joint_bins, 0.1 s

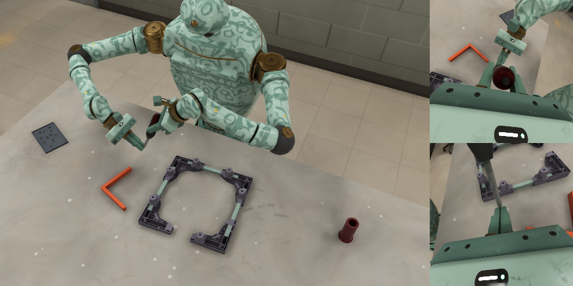R joints 94 56 -89 111 -73 52 -67, 501 -100 96, 0 80 -60, 100 0 0, 2. L joints 97 31 -62 112 114 -77 28, 503 -27 242, 11 -74 -66, -96 -24 11, 32. Torso joints 179. Base. Camera 1201 548 1134, -60 -30 -74, -44 90 0

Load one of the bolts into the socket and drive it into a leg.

128 128 128 128 128 128 128 0 128 128 128 128 128 128 128 50 128 128 128 128
